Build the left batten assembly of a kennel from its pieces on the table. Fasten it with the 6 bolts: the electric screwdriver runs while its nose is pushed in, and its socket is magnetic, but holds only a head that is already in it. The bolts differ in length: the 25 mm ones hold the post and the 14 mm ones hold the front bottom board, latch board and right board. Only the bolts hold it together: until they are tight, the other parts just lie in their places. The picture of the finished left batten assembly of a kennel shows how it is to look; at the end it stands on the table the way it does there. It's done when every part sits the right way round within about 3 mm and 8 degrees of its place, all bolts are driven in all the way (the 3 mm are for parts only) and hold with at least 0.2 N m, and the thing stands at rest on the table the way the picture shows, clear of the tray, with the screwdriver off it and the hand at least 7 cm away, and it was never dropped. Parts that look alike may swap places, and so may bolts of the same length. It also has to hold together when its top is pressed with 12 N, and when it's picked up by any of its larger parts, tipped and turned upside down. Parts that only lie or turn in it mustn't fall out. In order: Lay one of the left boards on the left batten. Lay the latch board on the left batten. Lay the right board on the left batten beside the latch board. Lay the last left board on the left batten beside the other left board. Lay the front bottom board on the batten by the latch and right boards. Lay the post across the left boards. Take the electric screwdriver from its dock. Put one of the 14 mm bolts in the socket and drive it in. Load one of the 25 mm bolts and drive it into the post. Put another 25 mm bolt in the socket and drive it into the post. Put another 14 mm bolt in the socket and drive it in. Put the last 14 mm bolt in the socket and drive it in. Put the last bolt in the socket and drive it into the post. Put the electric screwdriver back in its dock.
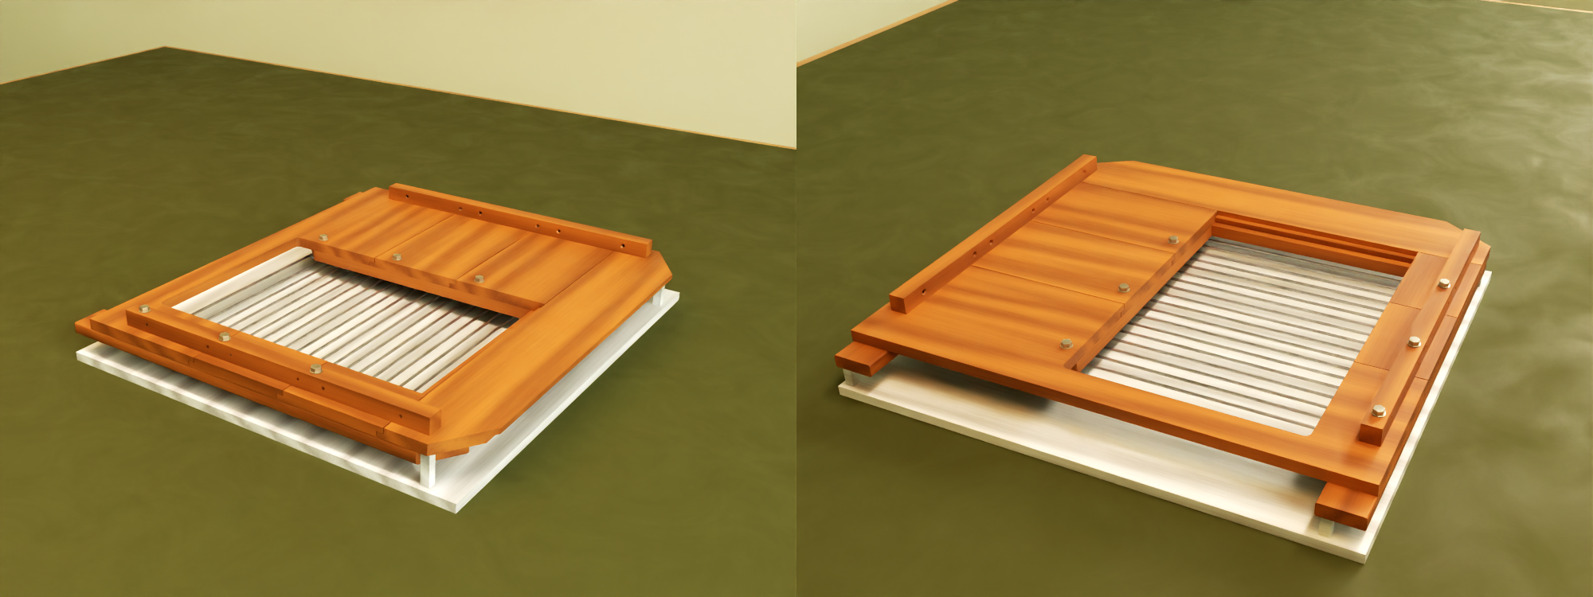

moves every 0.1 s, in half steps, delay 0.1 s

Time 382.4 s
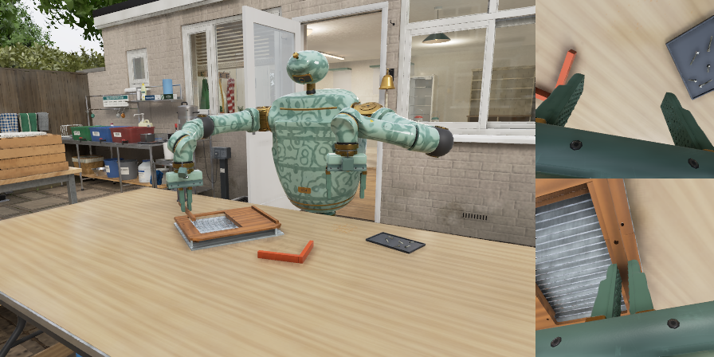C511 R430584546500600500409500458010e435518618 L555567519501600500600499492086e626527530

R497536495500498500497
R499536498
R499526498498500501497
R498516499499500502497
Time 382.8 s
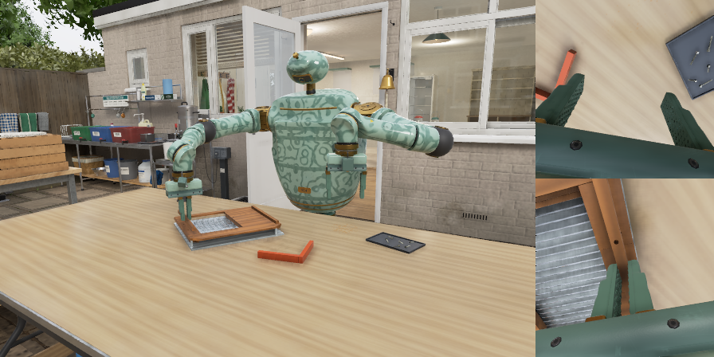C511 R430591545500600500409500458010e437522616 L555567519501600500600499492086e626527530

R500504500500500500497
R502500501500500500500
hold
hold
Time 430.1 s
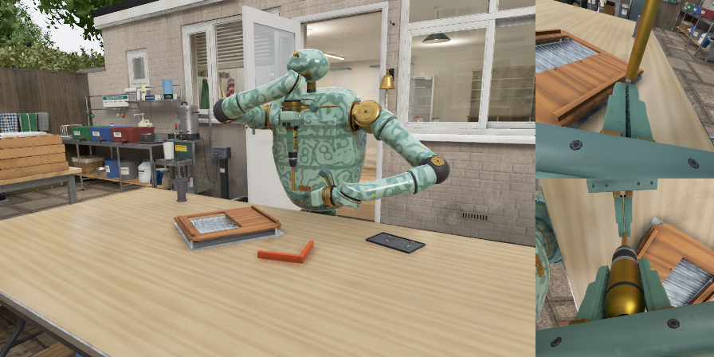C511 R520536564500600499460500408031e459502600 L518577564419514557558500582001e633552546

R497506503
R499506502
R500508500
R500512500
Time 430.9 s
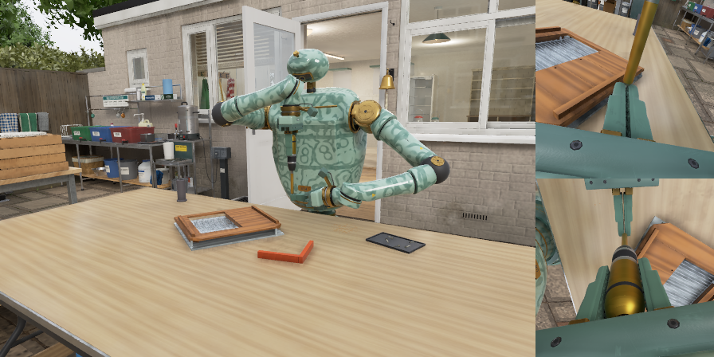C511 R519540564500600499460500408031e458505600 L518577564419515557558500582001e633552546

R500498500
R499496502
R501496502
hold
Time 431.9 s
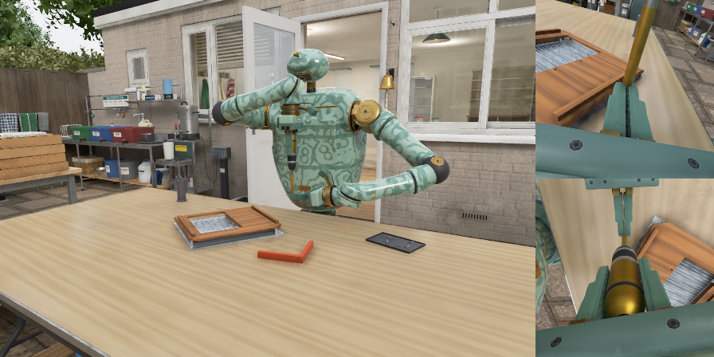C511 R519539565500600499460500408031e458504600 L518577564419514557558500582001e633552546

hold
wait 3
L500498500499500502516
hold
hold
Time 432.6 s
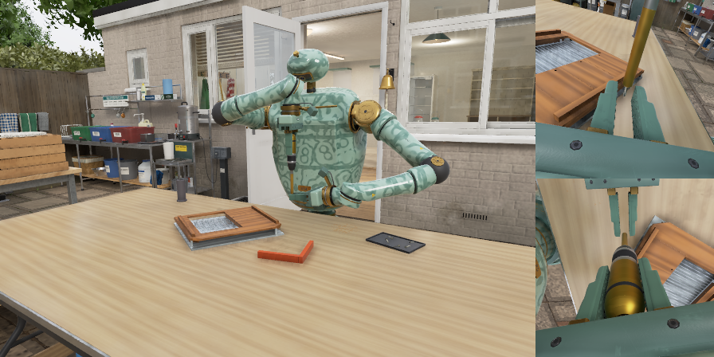C511 R519539565500600500460500408031e458504600 L518577564419514557558501582017e633552546

hold
R500494500
R500488500
R498480501
R488476499
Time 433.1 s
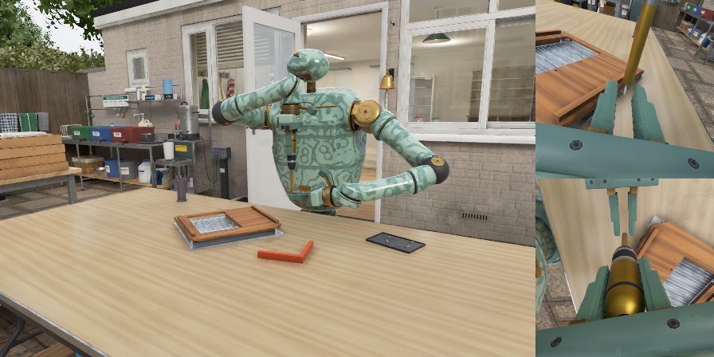C511 R519537564500600500460500408031e459503600 L518577564419514557558500582017e633552547

R474478495
R455486491
R435498488
R418514487
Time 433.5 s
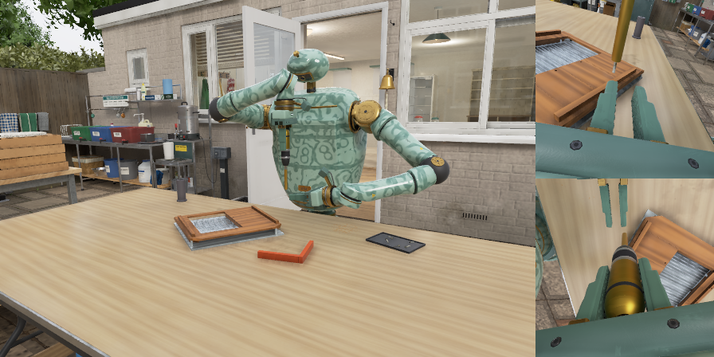C511 R510535562500600499460500408031e453500603 L518577564419514557558500582017e633552547

R408524486
R406528488
R408526486
R413528485
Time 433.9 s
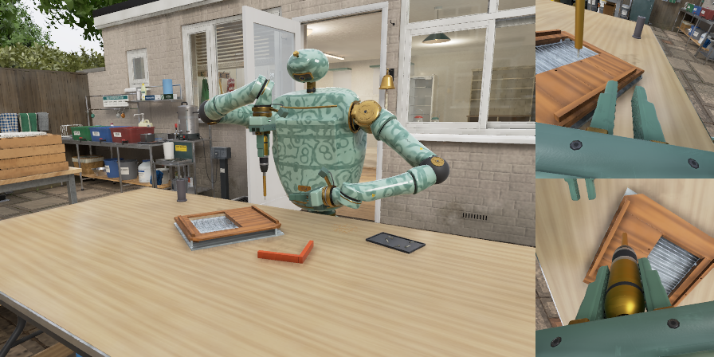C511 R491541559500600500460500408031e442503611 L518577564419514557558500582017e633552547

R417532485
R430538488
R448540491
R470540496
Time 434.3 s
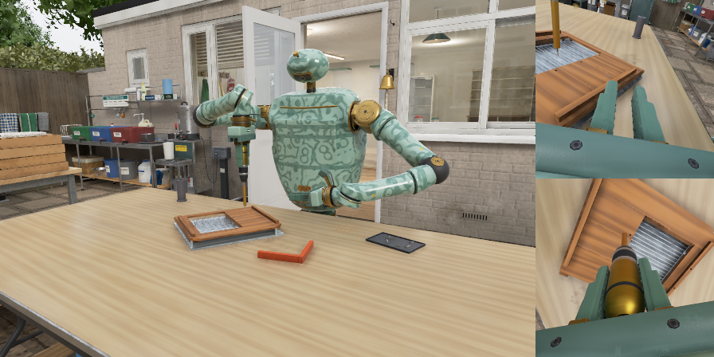C511 R476549556500600500460500408031e437507616 L518577564419514557558500582017e633552547

R484536499
R493526502
R499516502
R501506502
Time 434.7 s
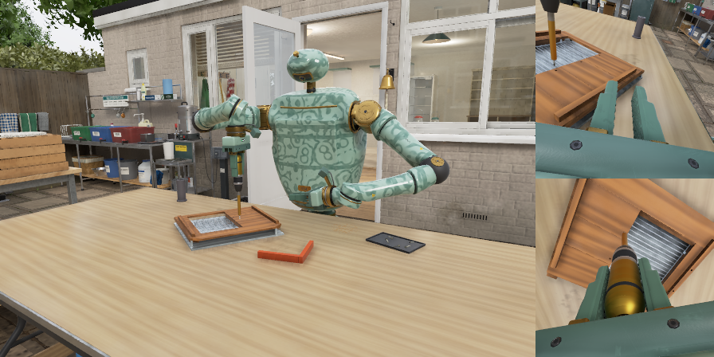C511 R474556556500600499460499408031e436511617 L518577564419514557558500582017e633552547

hold
hold
hold
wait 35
R499502502
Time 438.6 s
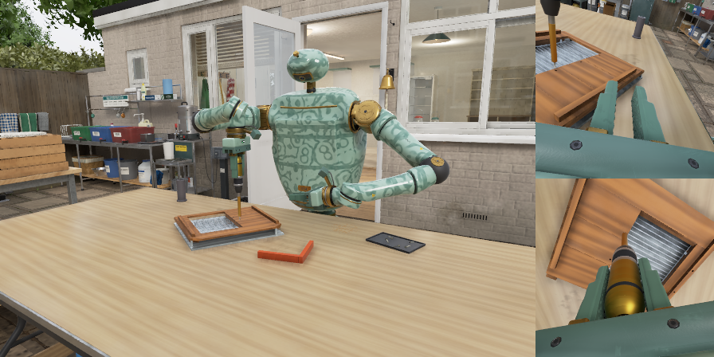C511 R474556556500600499460500408031e436511617 L518577564419514557558500582017e633552547

R499506504
R499506504
R499504502
R501504502
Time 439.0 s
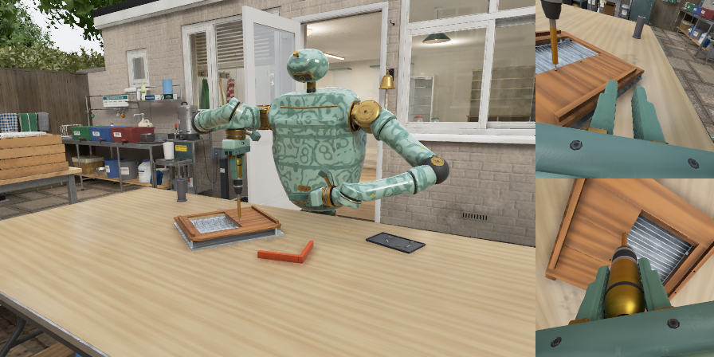C511 R473558556500600500460500408031e435513618 L518577564419514557558500582017e633552547

hold
R502502501
R502502501
R502504501
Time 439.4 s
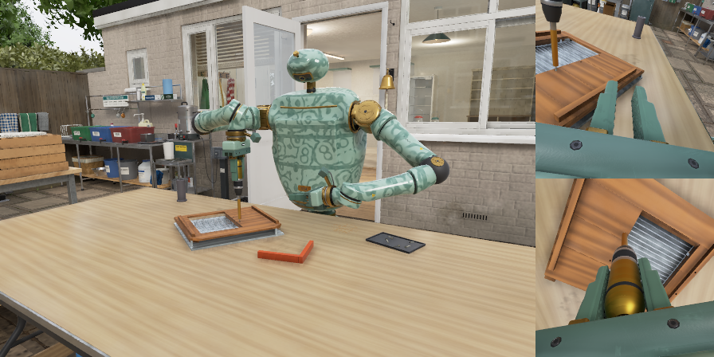C511 R474559556500600499460500408031e435513618 L518577564419514557558500582017e633552547

R500502500
R500502500
R500502500
R502502501
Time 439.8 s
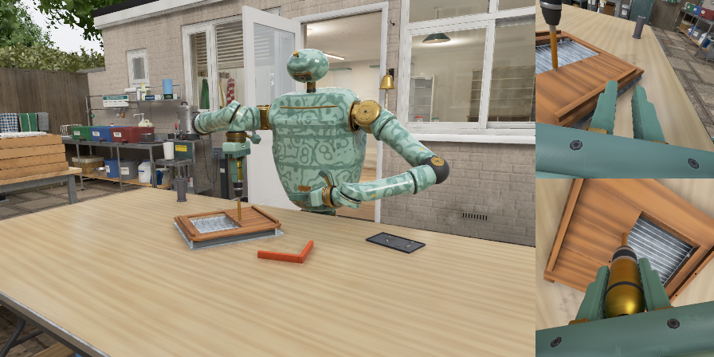C511 R474560556500600499460500408031e436514617 L518577564419514557558500582017e633552547

R499498502
hold
hold
R502498501
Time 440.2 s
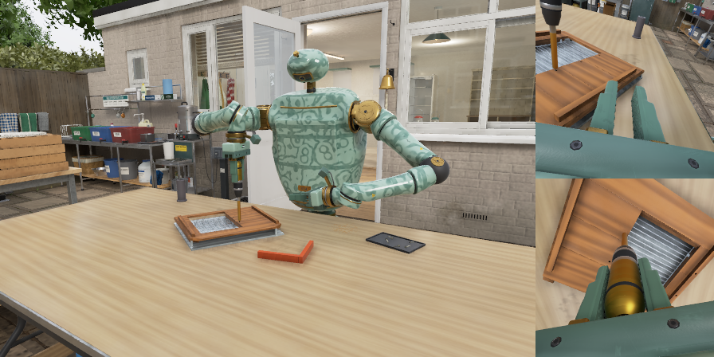C511 R473560556500600499460499408031e435514618 L518577564419514557558500582017e633552547

hold
hold
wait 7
R499498502
R499498504
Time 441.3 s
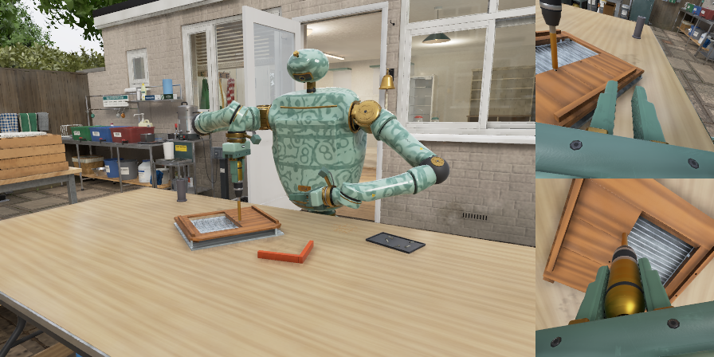C511 R474560556500600499460500408031e436514618 L518577564419514557558500582017e633552547

R498498506
hold
R499498504
hold
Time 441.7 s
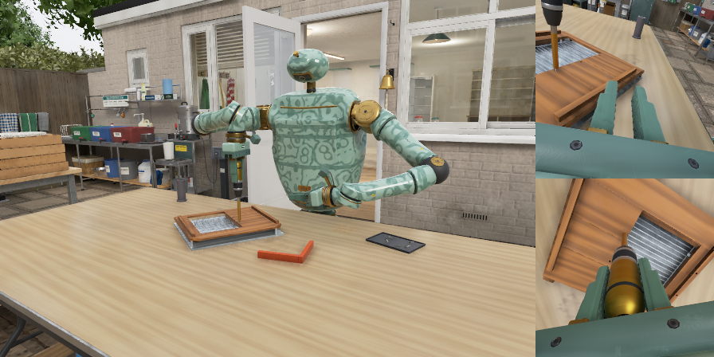C511 R473560557500600499460499408031e435514618 L518577564419514557558500582017e633552547

hold
R500498500
R501498498
hold
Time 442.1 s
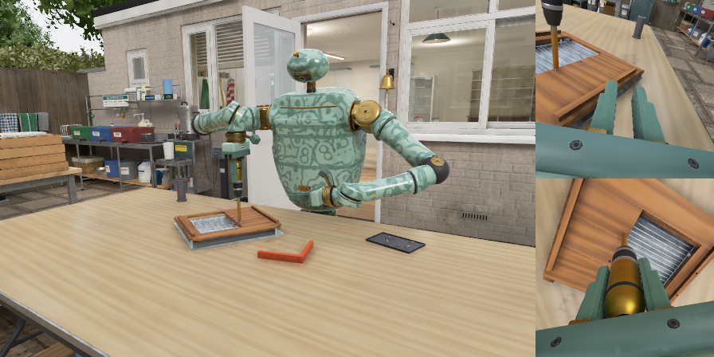C511 R473560556500600499460500408031e435514618 L518577564419514557558500582017e633552547

hold
hold
hold
hold
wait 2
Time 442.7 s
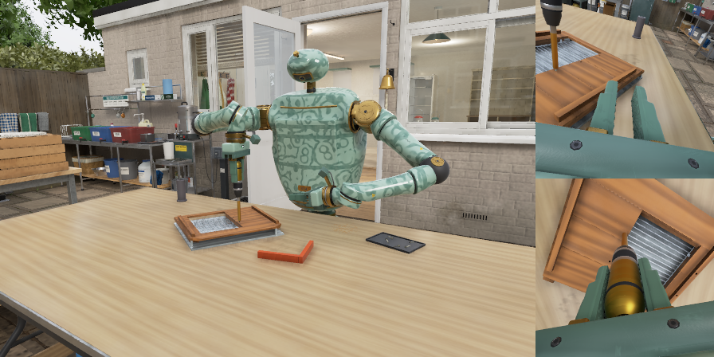C511 R473560556500600499460500408031e435514618 L518577564419514557558500582017e633552547

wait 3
R501500502
R501506502
R499514502
R499514502
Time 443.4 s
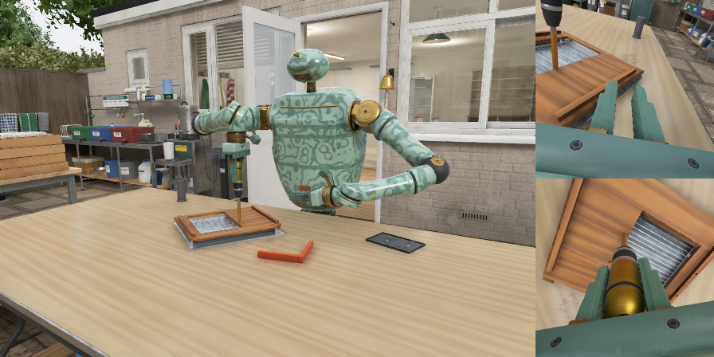C511 R473561556500600499460499408031e435515618 L518577564419514557558501582017e633552547

hold
hold
hold
hold
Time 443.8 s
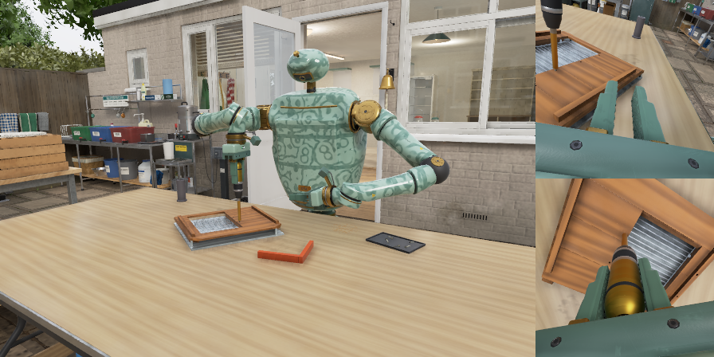C511 R473561556500600499460499408031e435515618 L518577564419514557558501582017e633552547

hold
hold
R499510502
R499508502
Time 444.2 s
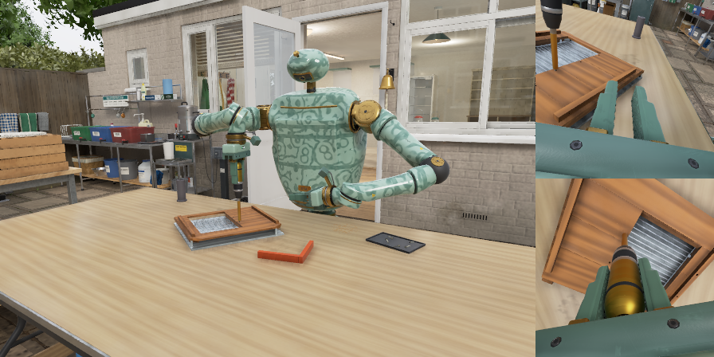C511 R473561556500600499460499408031e435515618 L518577564419514557558501582017e633552547

hold
hold
R500508500
hold
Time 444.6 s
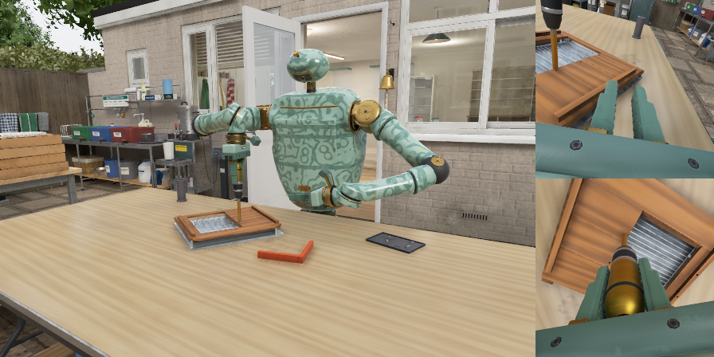C511 R473561556500600499460499408031e435515618 L518577564419514557558501582017e633552547

hold
R499508502
hold
hold
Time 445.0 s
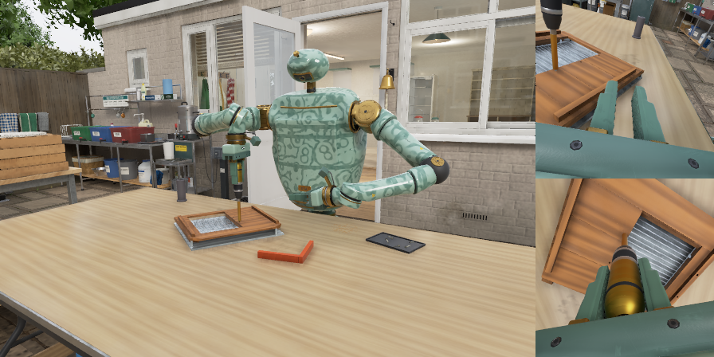C511 R473561556500600499460499408031e435515618 L518577564419514557558501582017e633552547

hold
hold
hold
R499508502
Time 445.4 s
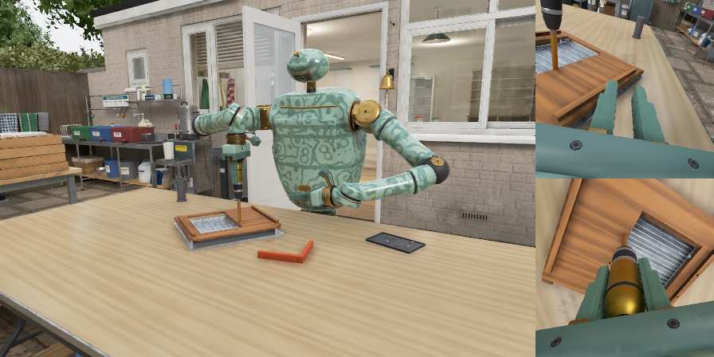C511 R473561556500600499460499408031e435515618 L518577564419514557558501582017e633552547

hold
hold
hold
R499508502
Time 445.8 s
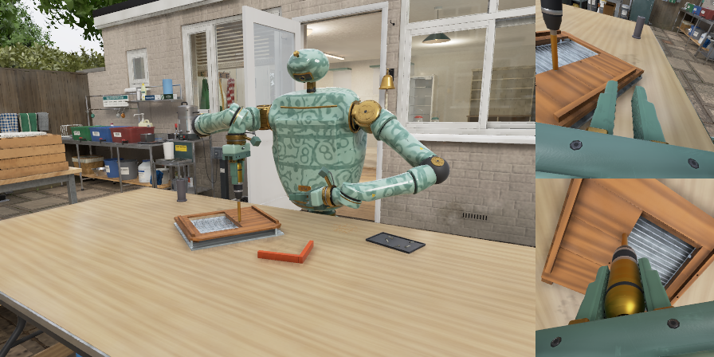C511 R473562556500600499460499408031e435515618 L518577564419514557558501582017e633552547

hold
hold
R500508500
hold
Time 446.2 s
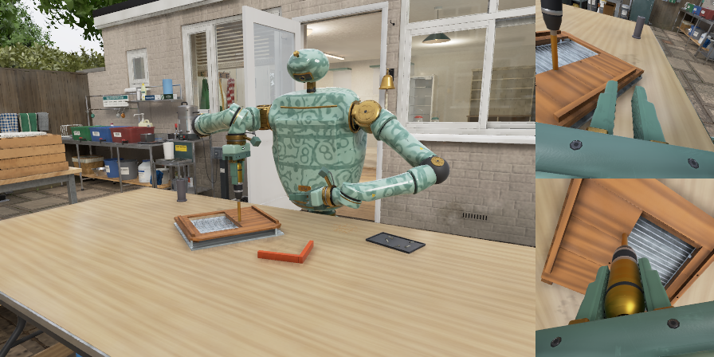C511 R473562556500600499460499408031e435515618 L518577564419514557558501582017e633552547

R499508502
hold
hold
hold
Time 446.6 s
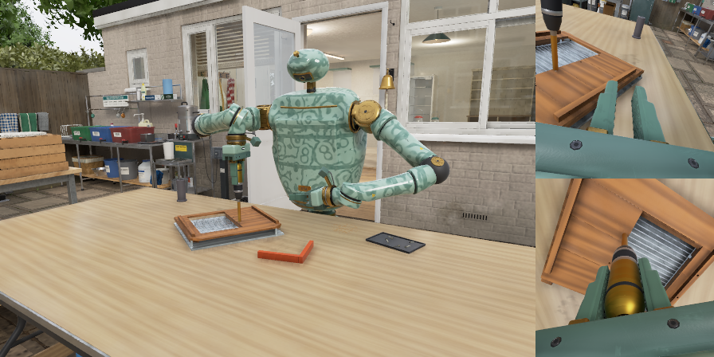C511 R473562556500600499460499408031e435515618 L518577564419514557558501582017e633552547

hold
R499508502
hold
hold
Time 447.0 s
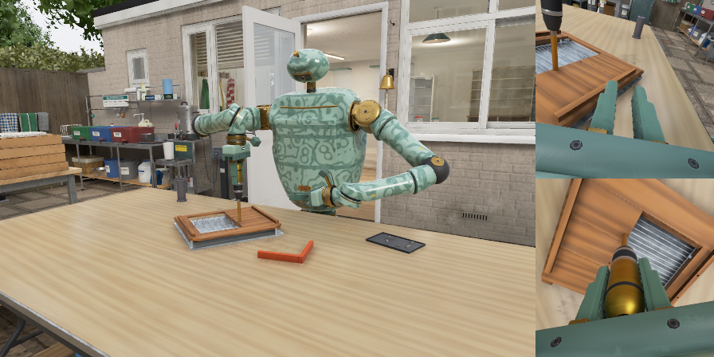C511 R473562556500600499460499408031e435515618 L518577564419514557558501582017e633552547

R500508500
hold
R499508502
R499508502
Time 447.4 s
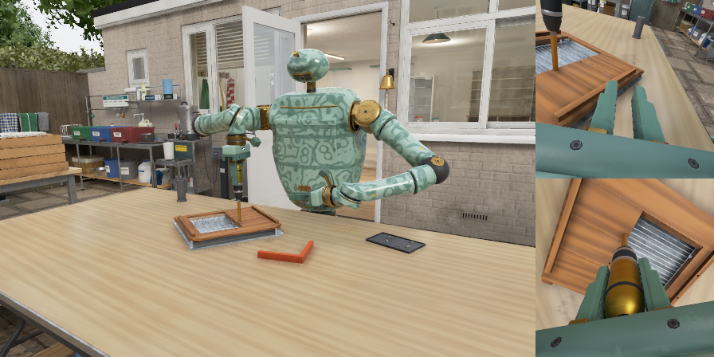C511 R473562556500600499460499408031e435515618 L518577564419514557558501582017e633552547

hold
hold
hold
R499508502
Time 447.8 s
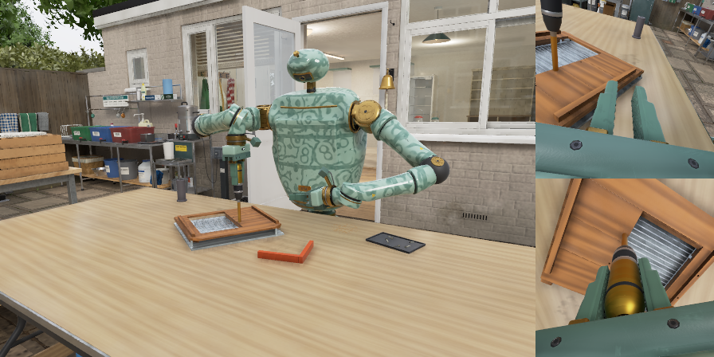C511 R473562556500600499460499408031e435516618 L518577564419514557558501582017e633552547

hold
hold
R499510502
R500508500502502501500
